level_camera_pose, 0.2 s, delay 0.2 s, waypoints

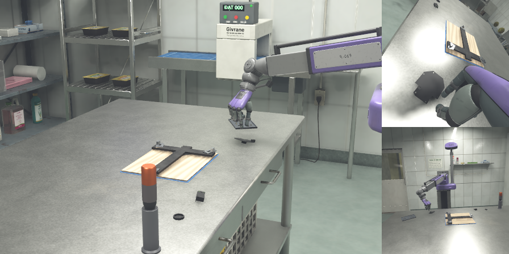R 207 588 2023, 14 99 7, -73 15 -66, 2, tips 15 32 122, 16 63 122, 6 36 87, -9 31 79, -18 32 70. Base. Camera 652, 0 28 96, 100 1 0
R552647756514599507427515434002t500500500i500500500m500500500r500500500l500500500 B500500500

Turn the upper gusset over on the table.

R549647749536590523434542438003t500499500i499500500m499500501l500501500
